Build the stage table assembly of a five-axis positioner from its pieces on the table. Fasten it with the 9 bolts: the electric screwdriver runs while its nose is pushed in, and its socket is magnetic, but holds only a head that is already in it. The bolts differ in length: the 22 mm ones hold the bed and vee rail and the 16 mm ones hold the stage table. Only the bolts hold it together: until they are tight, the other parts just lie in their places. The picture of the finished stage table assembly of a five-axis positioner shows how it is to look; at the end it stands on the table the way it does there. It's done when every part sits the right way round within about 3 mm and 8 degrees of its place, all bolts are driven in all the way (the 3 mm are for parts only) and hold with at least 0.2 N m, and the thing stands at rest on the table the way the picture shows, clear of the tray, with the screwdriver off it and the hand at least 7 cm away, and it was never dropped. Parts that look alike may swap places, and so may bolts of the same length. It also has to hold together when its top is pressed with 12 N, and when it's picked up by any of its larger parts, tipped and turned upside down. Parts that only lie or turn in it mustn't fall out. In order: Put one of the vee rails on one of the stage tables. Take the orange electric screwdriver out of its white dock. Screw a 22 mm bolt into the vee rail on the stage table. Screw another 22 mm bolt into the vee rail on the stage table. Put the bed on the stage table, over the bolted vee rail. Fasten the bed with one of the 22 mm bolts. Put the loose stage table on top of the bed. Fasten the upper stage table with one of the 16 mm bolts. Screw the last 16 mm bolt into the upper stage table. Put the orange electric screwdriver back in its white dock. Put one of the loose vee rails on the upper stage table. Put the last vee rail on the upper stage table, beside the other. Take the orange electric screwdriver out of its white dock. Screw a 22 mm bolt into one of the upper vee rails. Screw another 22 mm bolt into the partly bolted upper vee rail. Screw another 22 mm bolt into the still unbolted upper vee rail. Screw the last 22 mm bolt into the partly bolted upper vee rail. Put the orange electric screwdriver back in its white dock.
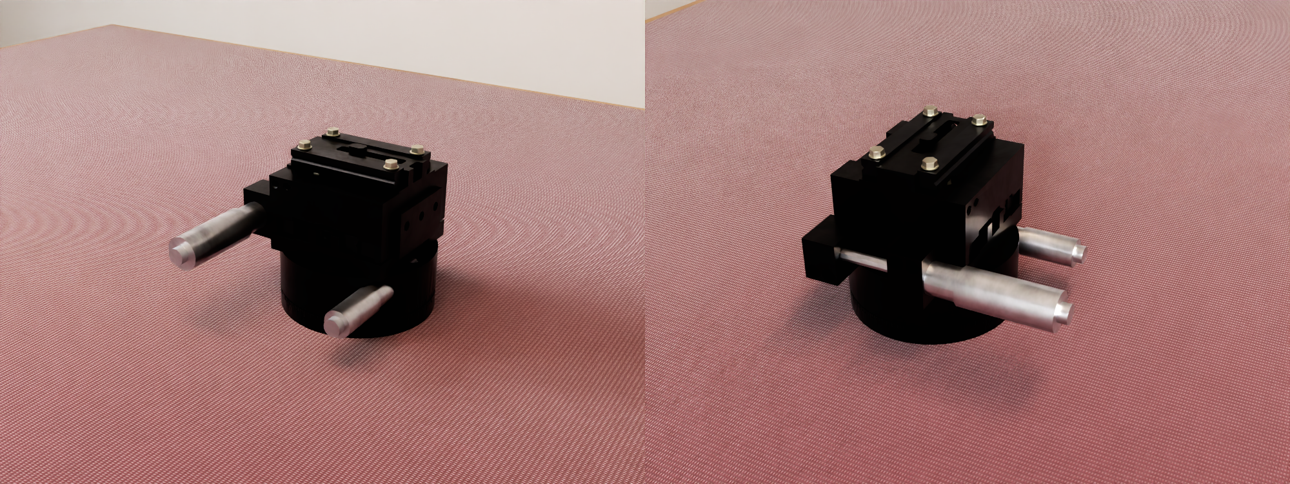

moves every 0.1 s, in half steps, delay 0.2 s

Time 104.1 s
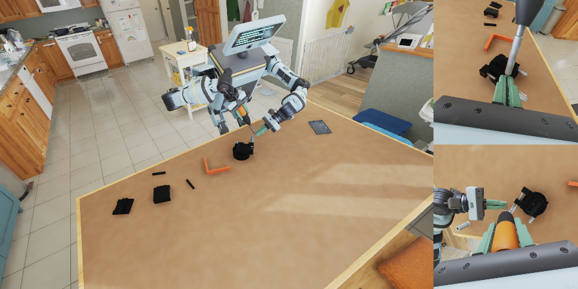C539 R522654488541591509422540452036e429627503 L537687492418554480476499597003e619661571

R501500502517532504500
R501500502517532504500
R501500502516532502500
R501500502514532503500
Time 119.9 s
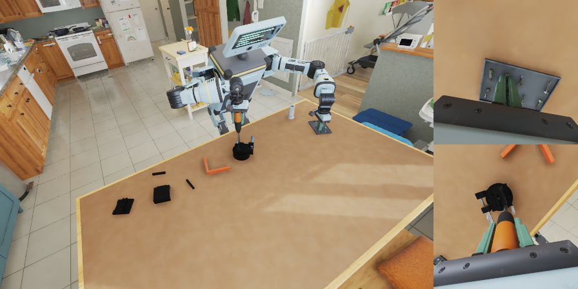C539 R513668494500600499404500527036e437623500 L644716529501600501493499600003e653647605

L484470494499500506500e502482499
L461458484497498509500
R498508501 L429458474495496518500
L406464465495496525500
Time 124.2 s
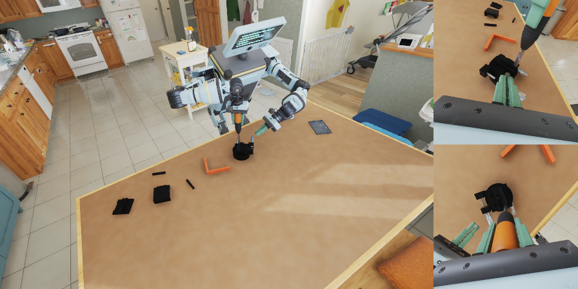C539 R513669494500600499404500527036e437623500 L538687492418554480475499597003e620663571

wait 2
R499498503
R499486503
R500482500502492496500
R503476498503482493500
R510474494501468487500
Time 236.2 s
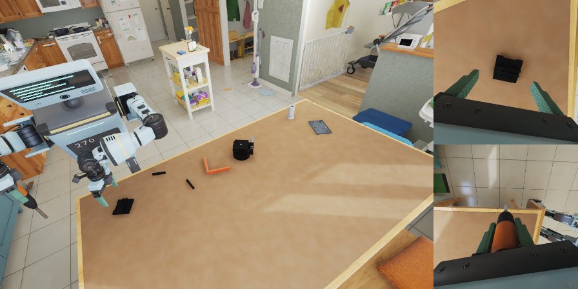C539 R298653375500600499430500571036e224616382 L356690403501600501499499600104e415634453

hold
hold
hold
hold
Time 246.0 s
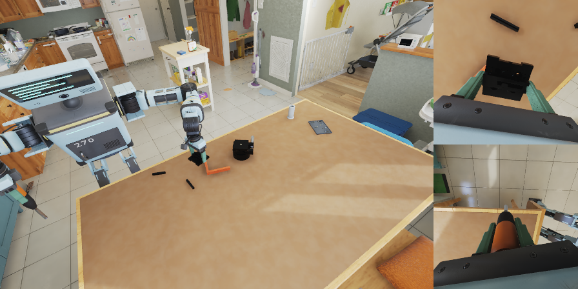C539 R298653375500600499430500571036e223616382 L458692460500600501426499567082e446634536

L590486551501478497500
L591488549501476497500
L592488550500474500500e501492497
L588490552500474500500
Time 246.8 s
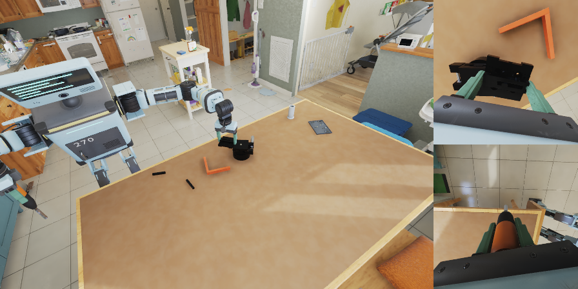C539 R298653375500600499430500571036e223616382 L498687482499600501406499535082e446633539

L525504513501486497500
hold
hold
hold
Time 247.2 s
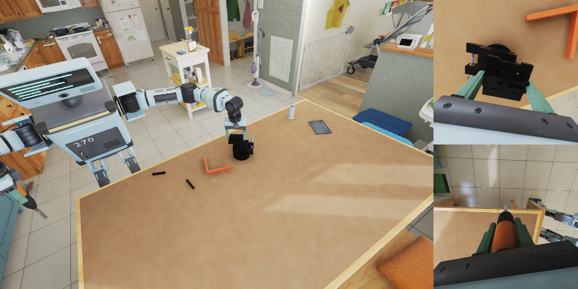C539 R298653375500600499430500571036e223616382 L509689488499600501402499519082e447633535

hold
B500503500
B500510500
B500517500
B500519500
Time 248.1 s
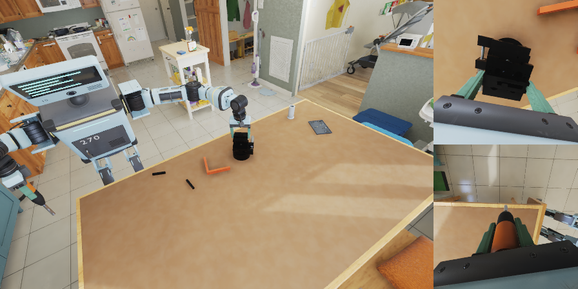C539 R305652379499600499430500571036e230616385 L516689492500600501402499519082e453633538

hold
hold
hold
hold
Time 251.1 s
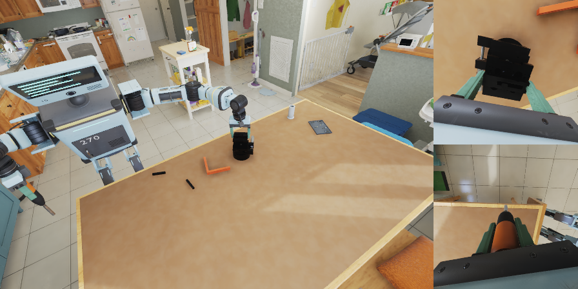C539 R304652379500600499430500571036e229616385 L515689492500600501402500519082e453634538

L498528482
L500524496
L500514500
L500508500
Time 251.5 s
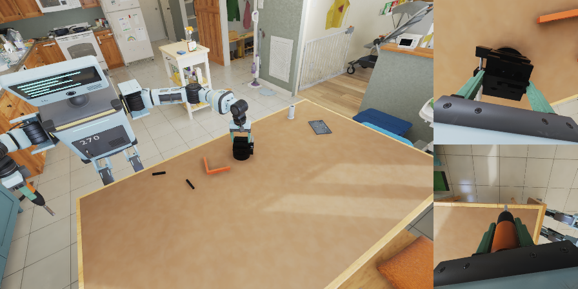C539 R304653379500600499430500571036e229616385 L515694486500600501402500519082e454635534

L500512500
hold
hold
hold
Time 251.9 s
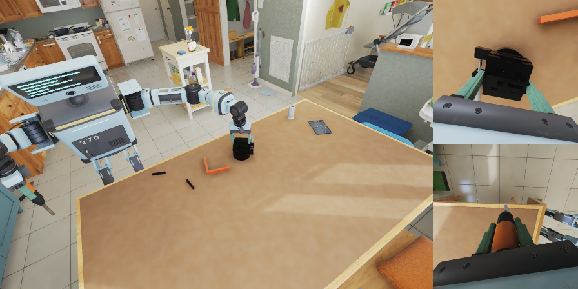C539 R304652379500600499430501571036e229615385 L515695486500600501402500519082e454636534

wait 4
L500512500
L501510497
L500512496
hold
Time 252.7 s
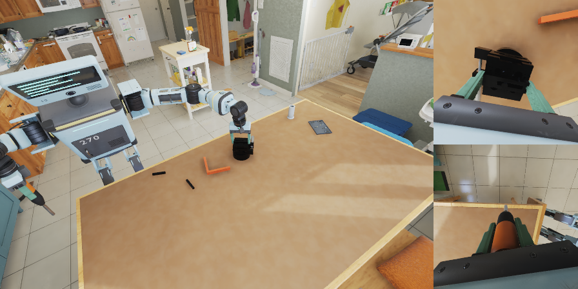C539 R304652379500600499430500571036e229616385 L515695486500600501402500519082e454636534

L500508500
L500506500
hold
hold
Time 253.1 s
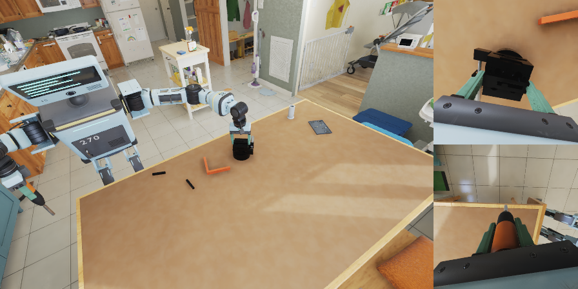C539 R304652379500600499430500571036e229616385 L515696486500600501402500519081e454636533

hold
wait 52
R509498499500488500500 L500504500
R518498498500472500500 L500502500500500500514
R528496496500458500500 L500500500
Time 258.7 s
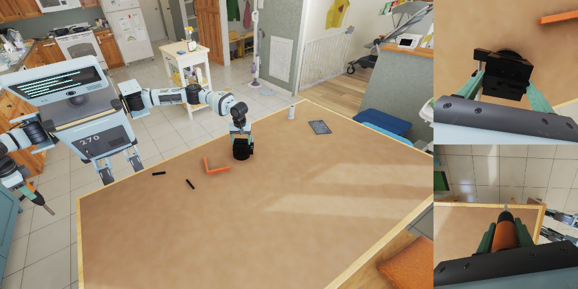C539 R304652379500600499429500571036e229616385 L515696486500600501402500519082e454636533

R537496498500446500500
R539496498500438500500
R540496496500436500500
R540496496500436500500e538494490
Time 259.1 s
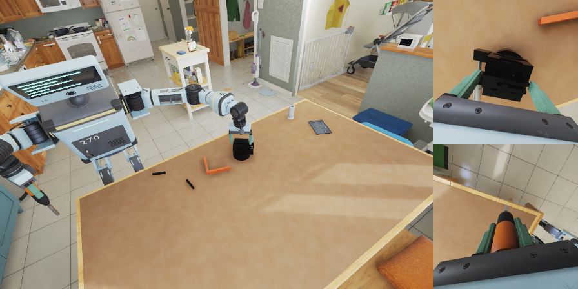C539 R311652378500600499409500541036e235616383 L515696485500600501402500519096e454636533

R540498496500436500500 Le500498500
R536498496499438498500e533498493
R529500498500440500500 L499500503500500500508e501506502
R522490498499450498500e521494499 L502478499
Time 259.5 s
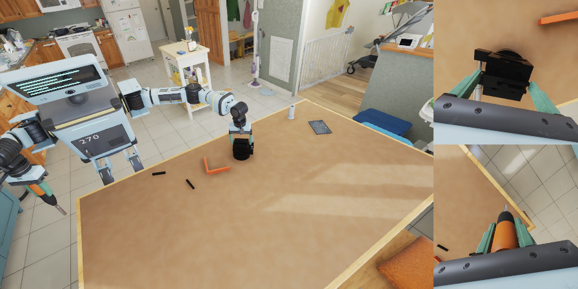C539 R320653377500600499400500493036e244616381 L515696486500600501402500519096e454635533

R512502500501464502500 L499464503e501494502
R506492498499480498500e507496500 L500434500500500500500
L499428498e501474497
R498504501501500502500e502508499
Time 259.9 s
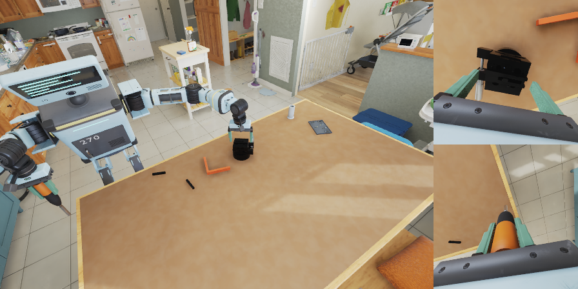C539 R324651377501600499408500460036e249615380 L515689486500600500402500519104e454635534

L502500499e501494497
Re502506499 L499522503
Le500494500
hold
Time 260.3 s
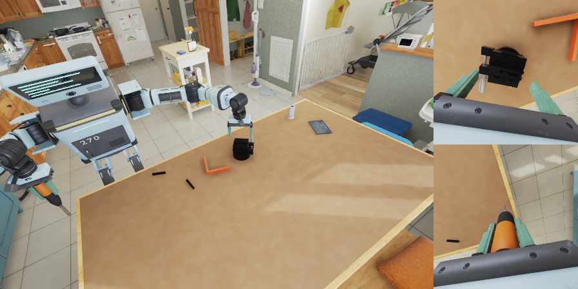C539 R324651377501600499409500459036e249616380 L515683486500600501402500519104e454633534

hold
L501504502
hold
B500501500
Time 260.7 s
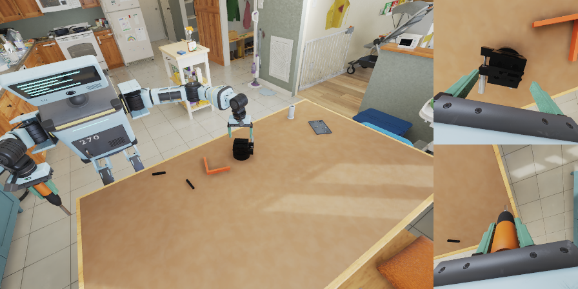C539 R324652377501600499409500459036e249615380 L515684486500600501402500519104e454632534

B500503500
B500505500
B500507500
B500509500
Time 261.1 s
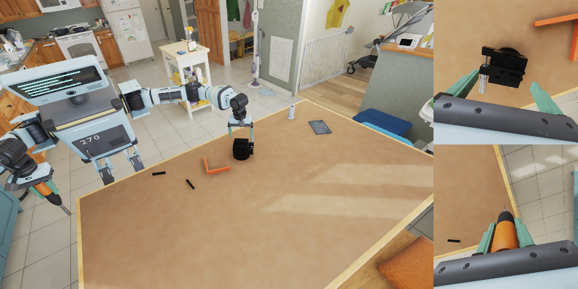C539 R324652377501600499409500460036e250615380 L516684486500600501402500519104e454632534

B500511500
B500512500
B500513500
B500515500
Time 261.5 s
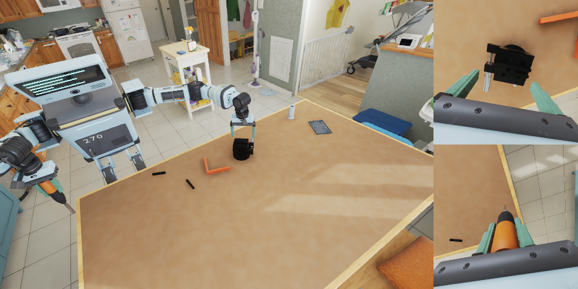C539 R328652379501600499409500460036e253615382 L520684488500600501402500519104e458632536

B500517500
B501519500
B501520500
B500521500
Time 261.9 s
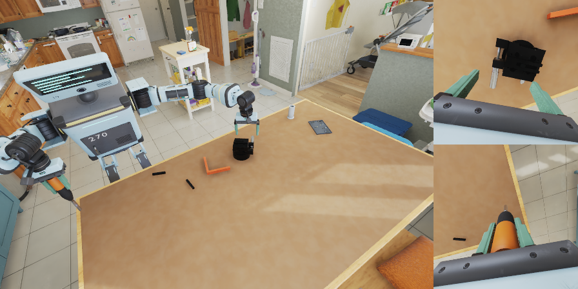C539 R334652383501600499409500460036e259615385 L526684492500600501402500519104e463632539

B500522500
B500524500
B500526500
B500527500
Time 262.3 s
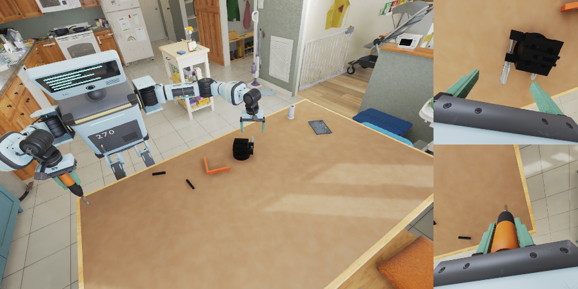C539 R343652387501600499409500460036e267615390 L534684496500600501402500519104e471632543

B501528500
B501529500
B500530500
B500532500
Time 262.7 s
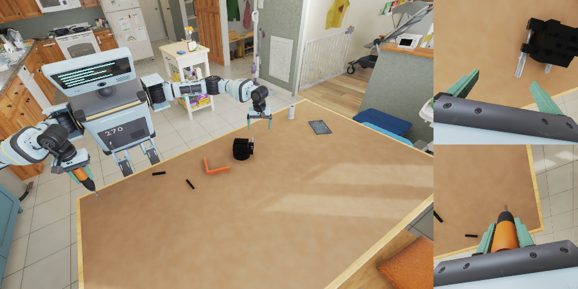C539 R353652393501600499409500460036e277615396 L545684502500600501402500519104e482632549

B500533500
B500534500
B501535500
B501535500
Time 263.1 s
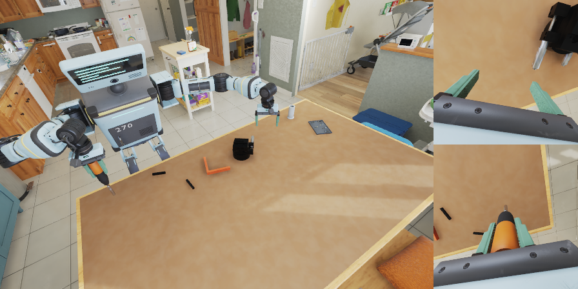C539 R366652400501600499409500459036e289615403 L557684509500600501402500519104e494632556

B500536500
B500537500
B500537500
B500538500
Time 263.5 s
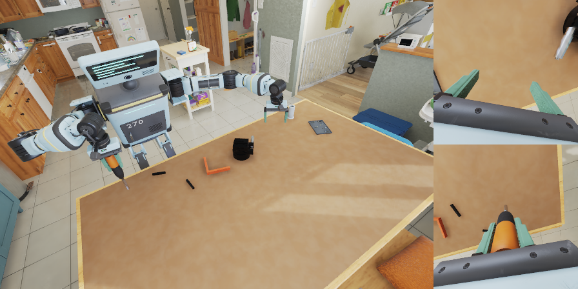C539 R380652408501600499409500460036e303615410 L571684517500600501402500519104e508632564

B501539500
B501539500
B500539500
B500539500
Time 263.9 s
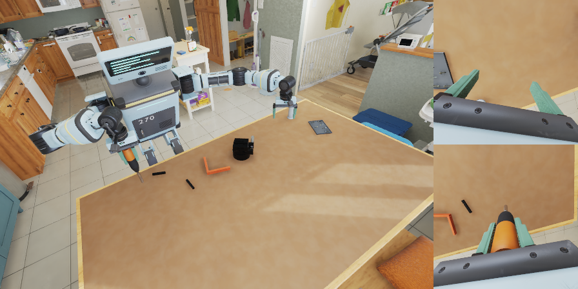C539 R395652417501600499409500459036e318615419 L586684525500600501402500519104e523632572

B501540500
B501540500
B500540500
B500540500
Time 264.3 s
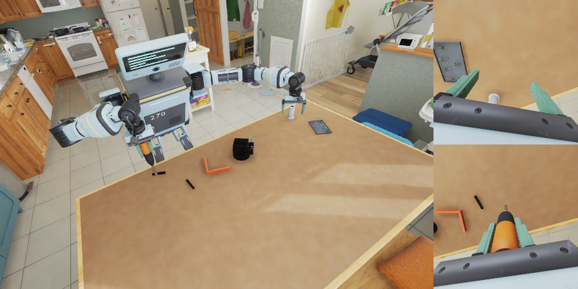C539 R410652425501600499409500460036e333615427 L602684534500600501402500519104e538632581

B500540500
B500540500
B501539500
B501539500
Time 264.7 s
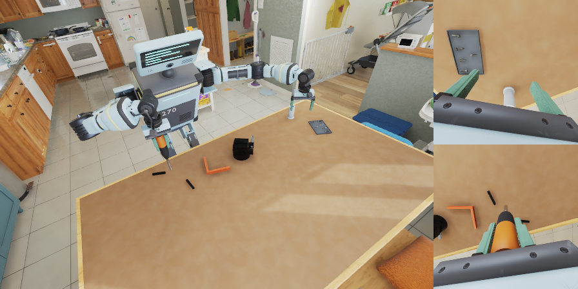C539 R426652434501600499409500459036e349615436 L617684543500600501402500519104e554632590

B500539500
B500539500
B501538500
B501537500
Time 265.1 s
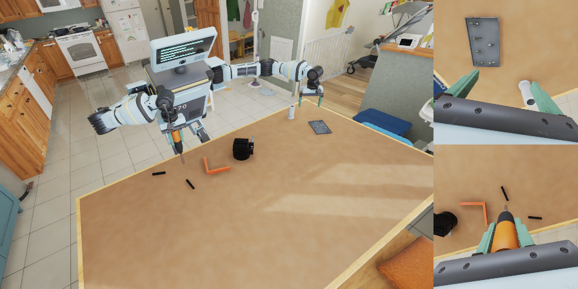C539 R441652443501600499409500460036e364615445 L632684551500600501402500519104e569632598

B500536500
B500535500
B500535500
B500534500
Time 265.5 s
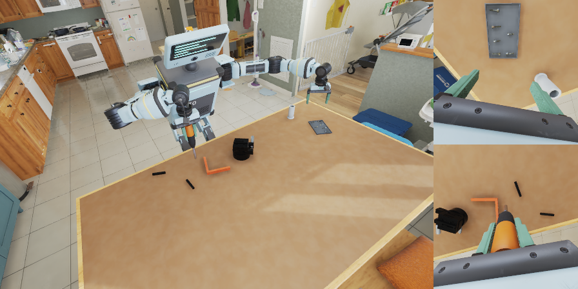C539 R456652451501600499409500460036e379615453 L647684559500600501402500519104e584632606

B501534500
B501533500
B500532500
B500530500
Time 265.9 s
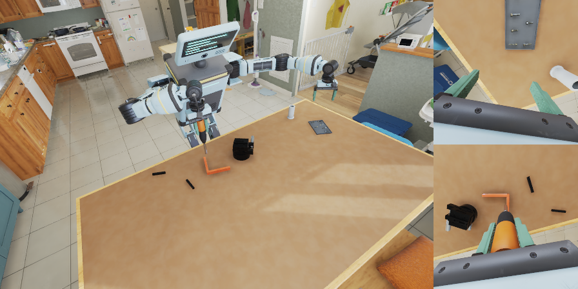C539 R469652458501600499409500459036e392615460 L660684567500600501402500519104e597632614

B500529500
B500528500
B500526500
B501525500
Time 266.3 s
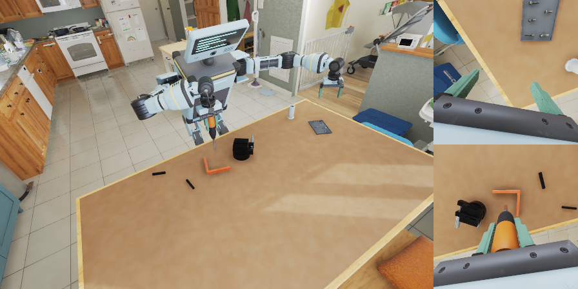C539 R480652465501600499409500460036e404615467 L672684574500600501402500519104e609632621

B501524500
B500523500
B500521500
B500519500
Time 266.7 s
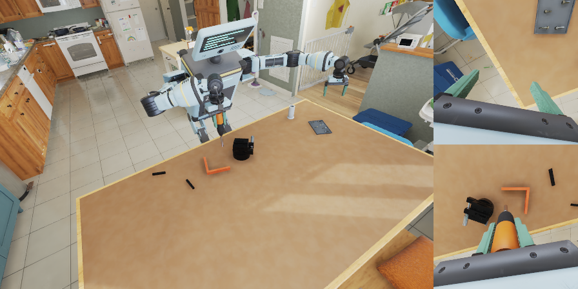C539 R490652470501600499409500460036e414615472 L681684579500600501402500519104e619632626

B500518500
B500516500
B500515500
B500513500
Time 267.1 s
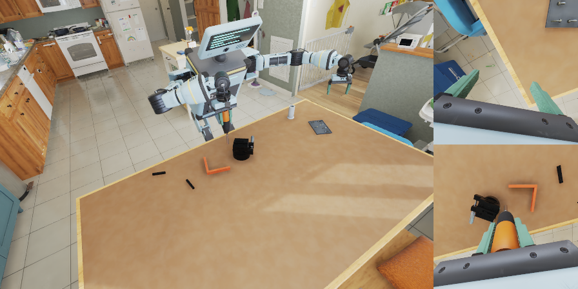C539 R497652474501600499409500460036e422615477 L689684583500600501402500519104e626632630

B500511500
B500510500
B500508500
B500506500
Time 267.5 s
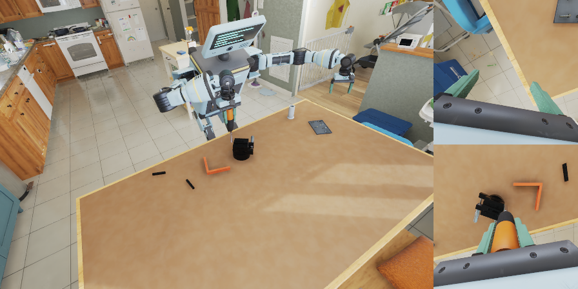C539 R502652477501600499409500460036e427615480 L694684586500600501402500519104e631632633

B500505500
hold
hold
hold
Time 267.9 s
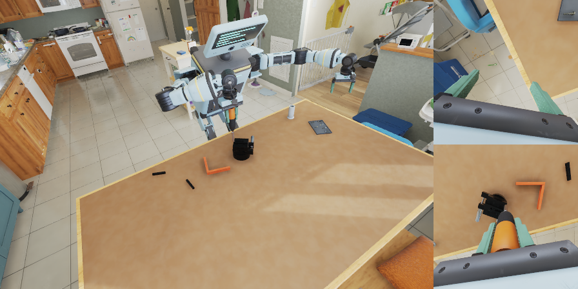C539 R504652478501600499409500460036e429615481 L696684587500600501402500519104e634632635

hold
hold
hold
hold
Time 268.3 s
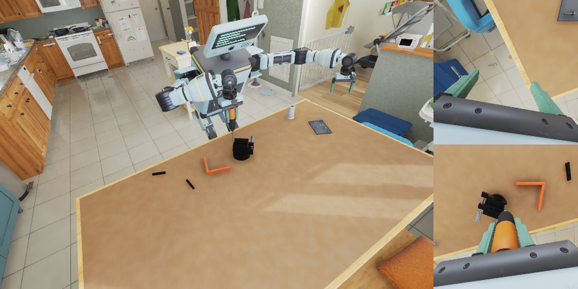C539 R504652478501600499409500460036e429615481 L696684587500600501402500519104e634632635

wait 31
L500500500500502500500
L495500496500514500500
L488502489500530500500
L482506483500546500500
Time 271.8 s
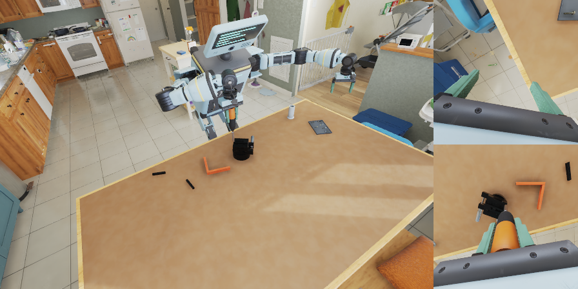C539 R504652478501600499409500460036e429615481 L696684587500600501402500521104e634632635

L479508478500558500500
L477508475500564500500
L474508474500566500500
L474510474501566502500
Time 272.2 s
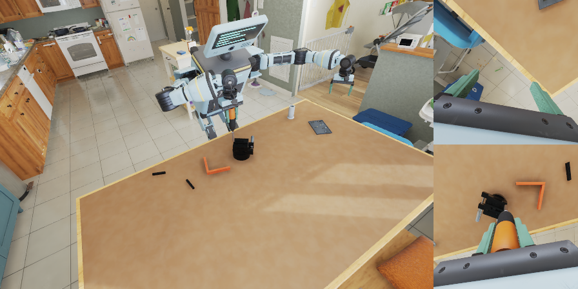C539 R504652478501600499409500460036e429615481 L691685583501600501417500556104e634633636

L474512474501568502500
L473512472500568500500e501498497
L474512474500566500500
L475510473500566500500
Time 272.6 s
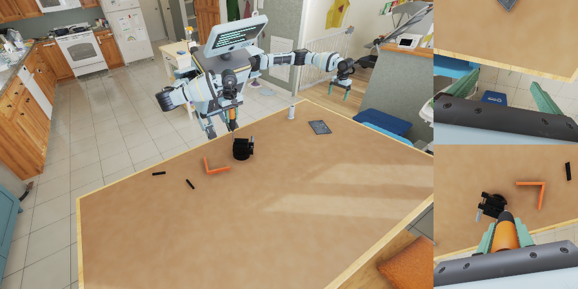C539 R504652478501600499409500460036e429615481 L685688577501600501456499590104e634634635

L475512473500566500500
L474512474500566500500
L472512475501566502478
L473514472500566500500
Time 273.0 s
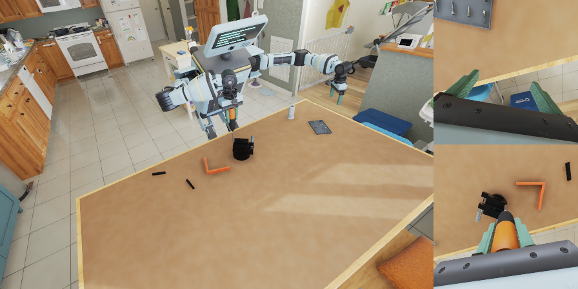C539 R504652478501600499409500459036e429615481 L680690571502600501506499600104e634634634

L474514471500566500460e502500489
L473514472500568500460
L472512475500566500460
L475514476500566500462
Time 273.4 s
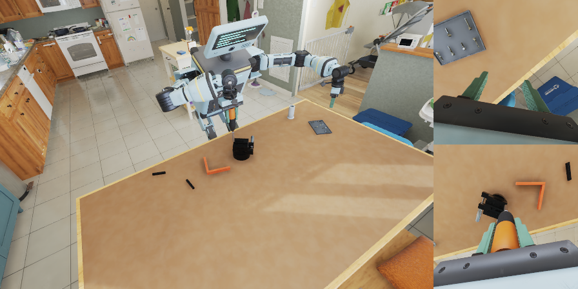C539 R504652478501600499409500460036e430616481 L673694565502600501555499584062e634635632

L474518474501566502500
L474516474501566502500
L477514475500566500500e499500484
L477514475500566500500
